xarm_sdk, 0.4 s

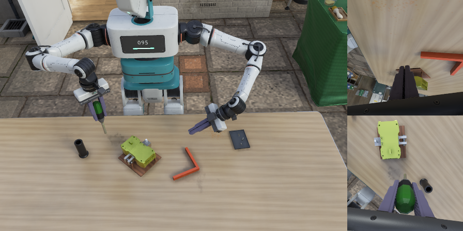R 454 -183 263, 0 0 -100, 60 -80 0, 32. L 417 221 91, 3 -76 -65, 90 30 -31, 2. Base. Camera 1278 155 1173, -67 -2 -75, 1 100 -3
right.set_servo_cartesian([454.2, -182.7, 263.1, 179.9, -0.1, 36.6])
right.set_gripper_position(214)
left.set_servo_cartesian([416.8, 220.8, 90.7, -154.4, 43.6, 126.7])
left.set_gripper_position(12)
base.move(0.0, 0.0, 0.0)

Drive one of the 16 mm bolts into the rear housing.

right.set_servo_cartesian([442.6, -91.7, 274.8, 180.0, -0.3, 36.6])
right.set_gripper_position(2)
left.set_servo_cartesian([422.6, 123.7, 108.3, -156.1, 69.2, 117.2])
base.move(0.2, 0.1, 0.0)
